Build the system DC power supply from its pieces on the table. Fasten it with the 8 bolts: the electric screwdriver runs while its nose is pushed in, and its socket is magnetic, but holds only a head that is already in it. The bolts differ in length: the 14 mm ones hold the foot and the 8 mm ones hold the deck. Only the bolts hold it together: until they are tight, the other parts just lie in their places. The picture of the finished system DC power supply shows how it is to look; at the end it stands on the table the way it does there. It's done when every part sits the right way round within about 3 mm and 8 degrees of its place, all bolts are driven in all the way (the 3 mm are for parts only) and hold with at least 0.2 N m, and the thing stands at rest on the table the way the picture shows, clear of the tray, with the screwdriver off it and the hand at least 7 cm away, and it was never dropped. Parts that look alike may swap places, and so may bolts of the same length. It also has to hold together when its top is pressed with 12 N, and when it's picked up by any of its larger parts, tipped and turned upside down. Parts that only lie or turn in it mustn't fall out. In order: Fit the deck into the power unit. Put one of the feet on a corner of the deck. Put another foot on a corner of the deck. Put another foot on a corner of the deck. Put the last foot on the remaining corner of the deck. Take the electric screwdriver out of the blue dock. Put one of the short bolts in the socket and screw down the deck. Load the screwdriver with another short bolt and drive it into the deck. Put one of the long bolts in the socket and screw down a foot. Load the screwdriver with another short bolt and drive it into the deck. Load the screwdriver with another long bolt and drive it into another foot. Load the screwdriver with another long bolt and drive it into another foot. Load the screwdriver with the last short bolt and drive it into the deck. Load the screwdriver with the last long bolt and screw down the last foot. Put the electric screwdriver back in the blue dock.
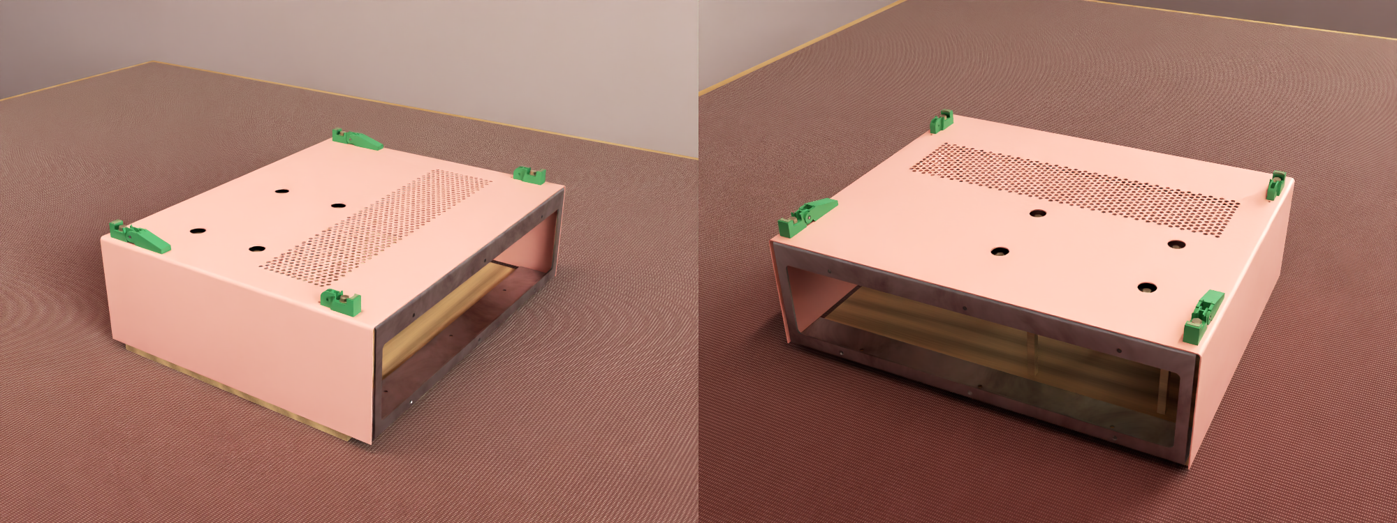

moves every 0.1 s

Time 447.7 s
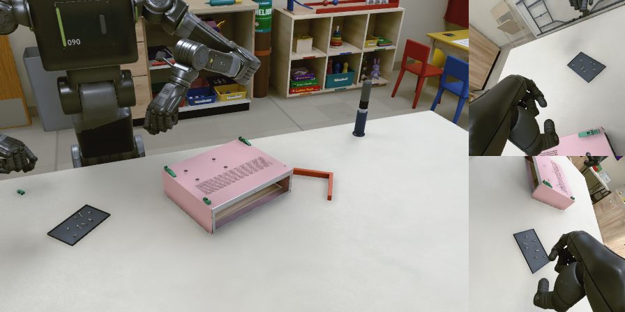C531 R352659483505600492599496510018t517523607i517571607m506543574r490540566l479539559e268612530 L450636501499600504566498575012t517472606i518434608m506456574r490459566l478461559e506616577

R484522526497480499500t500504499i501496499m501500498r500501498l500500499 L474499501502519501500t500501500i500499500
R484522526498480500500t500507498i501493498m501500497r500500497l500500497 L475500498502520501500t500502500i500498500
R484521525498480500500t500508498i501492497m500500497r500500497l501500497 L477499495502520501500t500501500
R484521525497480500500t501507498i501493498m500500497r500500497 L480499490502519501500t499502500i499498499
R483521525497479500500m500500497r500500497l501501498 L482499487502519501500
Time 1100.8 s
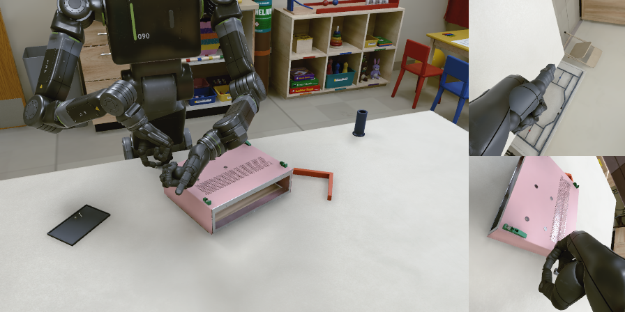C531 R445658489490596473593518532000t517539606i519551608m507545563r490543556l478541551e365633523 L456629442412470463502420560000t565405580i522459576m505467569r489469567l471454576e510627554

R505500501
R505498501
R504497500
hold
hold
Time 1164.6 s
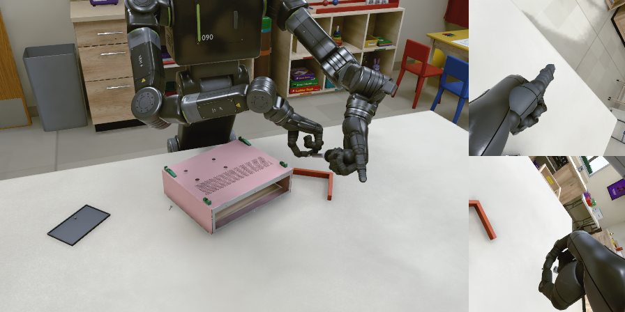C531 R548647485517596477596489525000t517539606i520552608m507545563r490543556l478542551e445621508 L548623435416532456450424541000t565405580i521461575m505468566r488469566l471454577e577605545

hold
hold
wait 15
R501499501
R503499502
R504498502
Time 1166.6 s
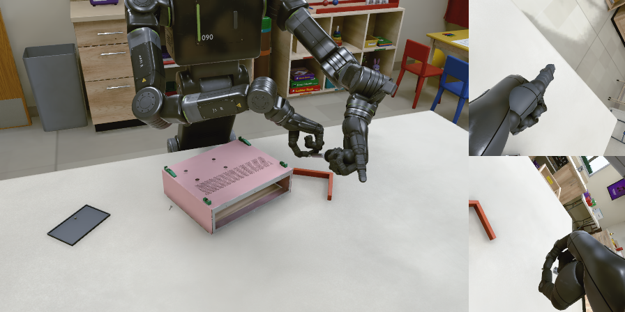C531 R548647485517596477596489525000t517539606i520552608m507545563r490543556l478542551e446621508 L548623435416532456450424541000t565405580i521461575m505468566r488469566l471454577e577605545

R504498502499500499500
R503498501
R502498501
R500497499t502504498
R499497499
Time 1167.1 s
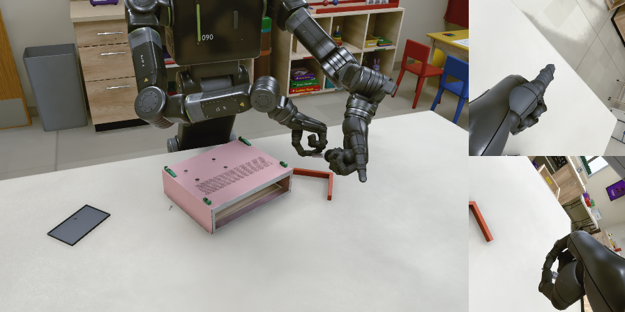C531 R550646485518595476596488525000t517539606i520552608m507545563r490543556l478542551e447620508 L548623435416532456450424541000t565405580i521461575m505468566r488469566l471454577e577605545

hold
hold
hold
hold
hold
hold
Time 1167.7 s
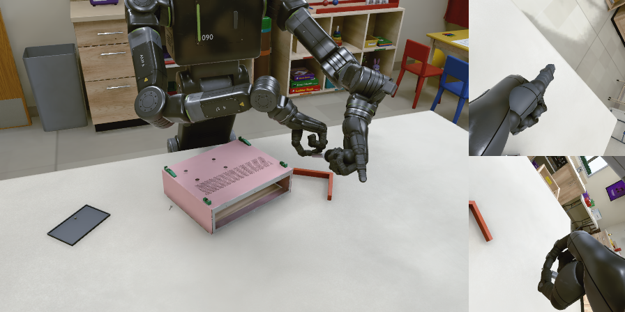C531 R550646485518595476596488525000t518539606i520552608m507545563r490543556l478542551e447620508 L548623435416532456450424541000t565405580i521461575m505468566r488469566l471454577e577605545

hold
hold
Rt500504498
hold
hold
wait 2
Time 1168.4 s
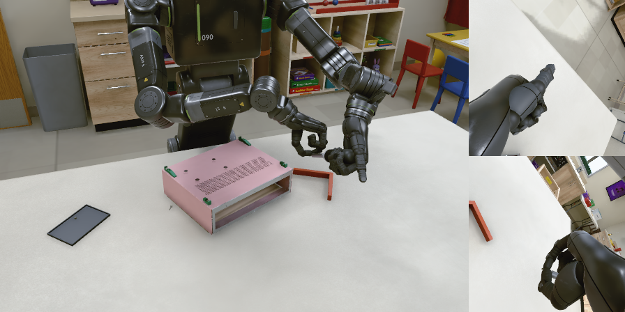C531 R550646485518595476596488525000t518539606i520552608m507545563r490543556l478542551e447620508 L548623435416532456450424541000t565405580i521461575m505468566r488469566l471454577e577605545

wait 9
Ri500495497
hold
R499499500
R499499499
hold
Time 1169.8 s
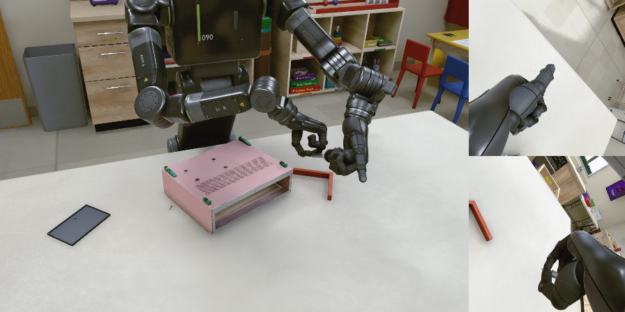C531 R550646485518595476596488525000t518539606i519551608m507545563r490543556l478542551e448620508 L548623435416532456450424541000t565405580i521461575m505468566r488469566l471454577e577605545

R500498500 Li501499496
R500498500
R500497500
R498496500 L499498501501500500500
hold
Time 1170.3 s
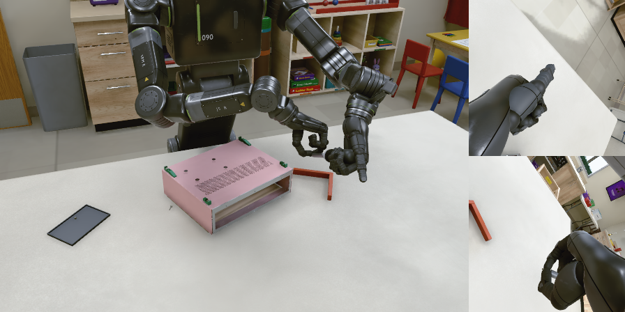C531 R551645484518595476596488525000t518539606i519551608m507545563r490543556l478542551e448620508 L548623435416532457450424541000t565405580i522461574m505468566r488469566l471454577e577605545

R497498499
R498500498
R500500499
R501499500 L499499502
R501497501
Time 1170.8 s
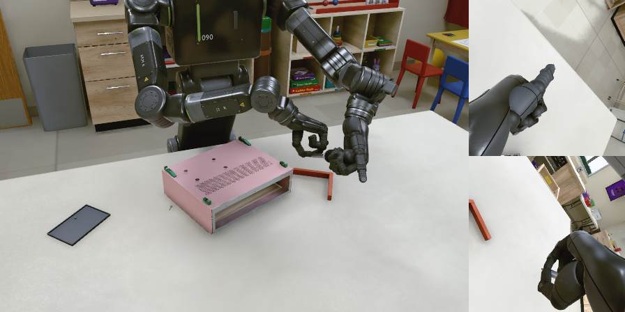C531 R551646484518595476596488525000t519539606i519551608m507545563r490543556l478542551e448620507 L548623434416532457450424541000t565405580i522461574m505468566r488469566l471454577e577605545

R500496502
R498497502
R496498500
R496500499
R498501498
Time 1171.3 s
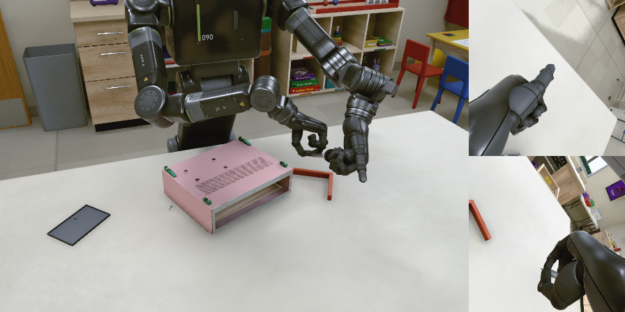C531 R550645484518595476596488525000t519539606i519551608m507545563r490543556l478542551e448620507 L548623435416532457450424541000t565405580i522461574m505468566r488469566l471454577e577605545

R500501499 Ll500501498
R502499500
R502497501
R500495502
R497495502t499505498
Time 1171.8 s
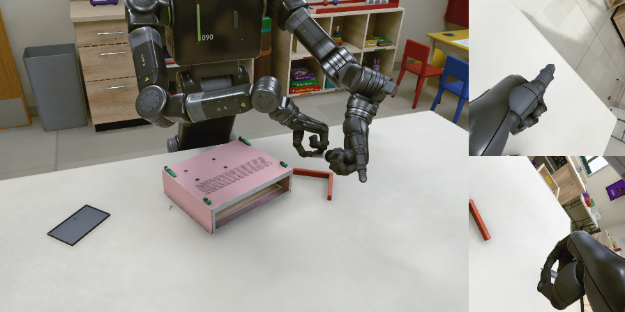C531 R551645484518595476596488525000t519539606i519551608m507545563r490543556l478542551e448620507 L548623435416532457450424542000t565405580i522461574m505468566r488469566l471454577e577605545

R496497500
R496500499 Li500500496
R498501498
R499499499
R501498500 Lm500497495
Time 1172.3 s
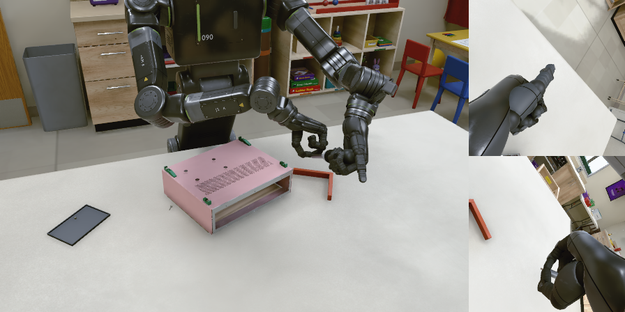C531 R550646483518595476596488525000t519539607i519552608m507545563r490543556l478542551e448620507 L548623434416532456450424541000t565405580i522462574m505468566r488469566l471454577e577605545

Li500499496
hold
Rt499504497
hold
Re503502503
R499498501
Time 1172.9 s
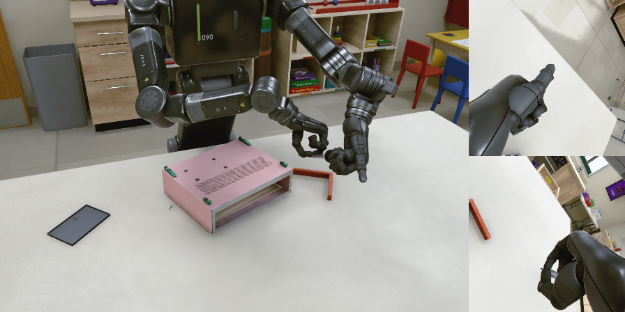C531 R550646483518595476596488525000t519539606i519551608m507545563r490543556l478542551e448620508 L548623434416532457450424541000t565405580i522462574m505469566r488469566l471454577e577605545

R499499502
R499500503
R498500503
R498500504
R498500503
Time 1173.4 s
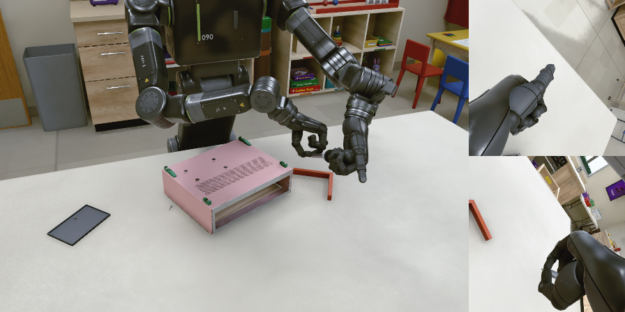C531 R550646484518595476596488525000t518539606i519551608m507545563r490543556l478542551e448621509 L548623435416532456450424541000t565405580i522462574m505469566r488469566l471454577e577605545

hold
Rt500505498
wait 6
Rt501503498i501496498
Rt500501499i500499499
Rt500499500i500501500
Rt500499500i500502500
Rt500498500i500502500
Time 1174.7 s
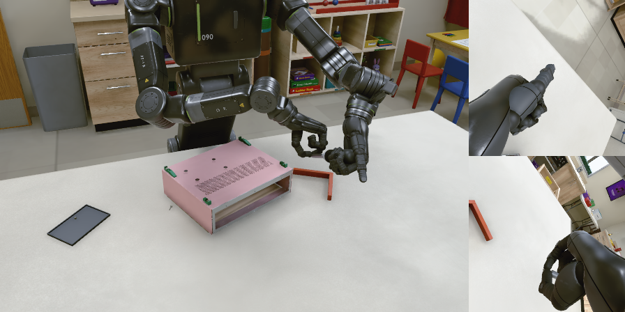C531 R550646485518595476596488525000t517538606i519553608m507545563r490543556l478542551e448621509 L548623435416532456450424541000t565405580i522462574m505469566r488469566l471454577e577605545

Rt500497500i499503500
Rt500496500i499506500m500499505r500499504l500500502
Rt500498500m500498507l501498505
Rm500499509r501497504l500499503
Rr500499505l501498505
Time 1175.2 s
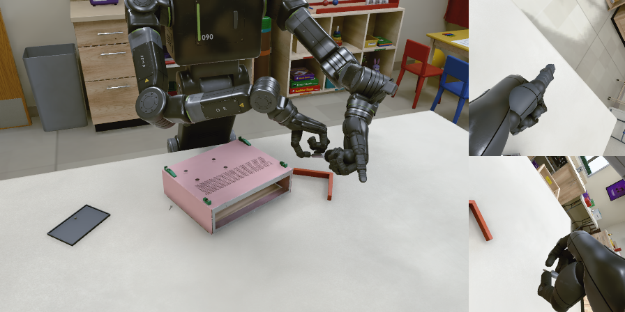C531 R550646485518595476596488525001t517535606i518559608m507543571r490541561l478540555e448621509 L548623435416532456450424541000t565405580i522462574m505469566r488469566l471454577e577605545

Rt501500500m499501504r500499505l500499504
Rm499500502
Rm500500502r500500502
Rr500500501
Rr500500501
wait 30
R497498507
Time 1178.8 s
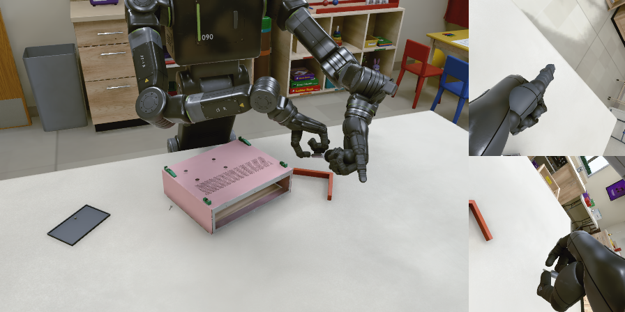C531 R550646485518595476596488525001t518535606i518559608m507543574r490540566l478539559e448621509 L548623435416532456450424541000t565405580i522462574m505469566r488469566l471454577e577605545

R493498515
R485501518502501501500
R476507517506503501500t500499500 L499497501
R468516512509505501500 L499495497
R463524509511505501500i500501499 L500491494
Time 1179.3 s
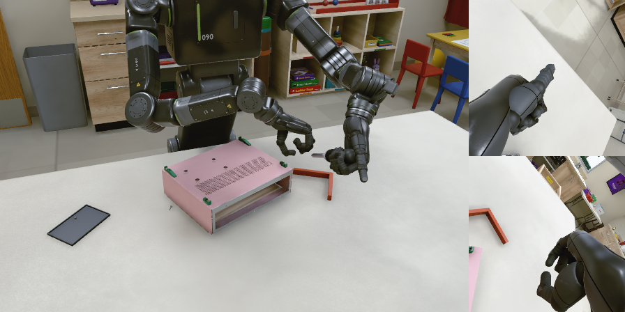C531 R540651492516597484597487520002t517534606i518559608m507543574r490540566l478539559e440626511 L549622434416532456450424541000t565405580i522462574m505469566r488469566l471454577e577605544

R461528506511505502500 L497491504497502500500
R460528505511506502500i500501500 L493492520492504500500e516517520
R462528505511506502500 L490494537488506500500
R464527506511506502500 L489492548485508501500
R471522505509504501500 L487492551484509502500
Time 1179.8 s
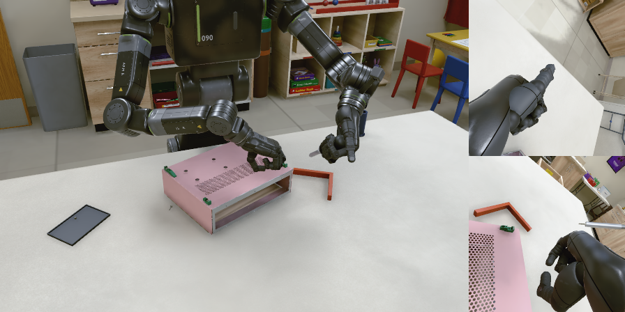C531 R520665495512599501599488507003t517534606i518560608m507543574r490540566l478539559e422633518 L544618448412523459455433559000t565405580i522462574m505469566r488469566l471454577e584614556

R478516504506503501500 L486494549483510502500
R488509502503502501500 L485494547483510501500
L486494548484509501500r500499496e511519545
L486494550484509502500
L486494550483510502500
